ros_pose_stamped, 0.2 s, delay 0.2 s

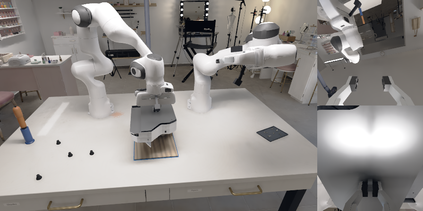R 397 17 197, -4 1 -100, 2 -100 -1, 8. L 527 279 480, -11 -99 -9, 95 -14 28, 44. Camera 1289 -27 695, -88 6 -47, 7 100 -2
right_pose: {position: {x: 0.3968, y: 0.0173, z: 0.1974}, orientation: {x: -1.000, y: -0.010, z: 0.020, w: 0.003}}
right_gripper: {position: 0.0076}
left_pose: {position: {x: 0.5274, y: 0.2793, z: 0.4805}, orientation: {x: 0.615, y: 0.408, z: -0.436, w: 0.516}}
left_gripper: {position: 0.0439}

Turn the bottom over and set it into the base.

right_pose: {position: {x: 0.3969, y: 0.0166, z: 0.1891}, orientation: {x: -1.000, y: -0.010, z: 0.021, w: 0.006}}
right_gripper: {position: 0.0000}
left_pose: {position: {x: 0.5273, y: 0.2794, z: 0.4808}, orientation: {x: 0.615, y: 0.408, z: -0.435, w: 0.515}}
